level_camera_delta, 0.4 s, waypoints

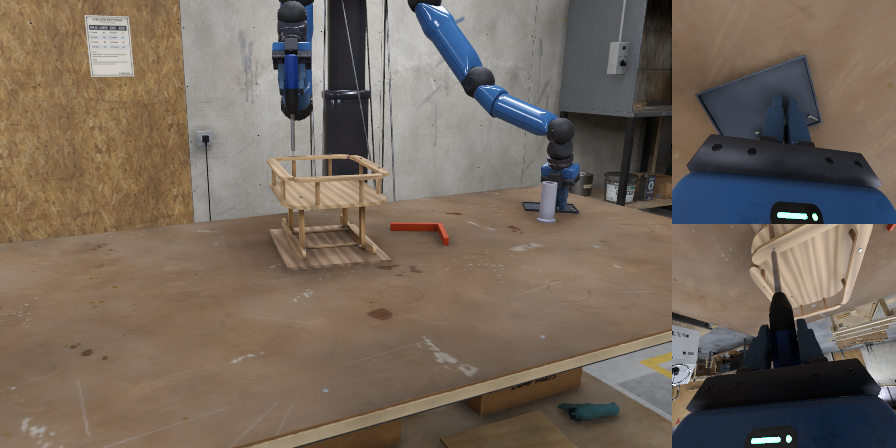R -107 49 1424, 2 79 -62, 100 -1 3, 36. L 660 388 1646, 17 97 20, 77 0 -64, 9. Base. Camera 406, 0 26 96, 100 0 0

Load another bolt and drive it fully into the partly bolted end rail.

R501495501500500500464 L500501501500500500501 B500500501
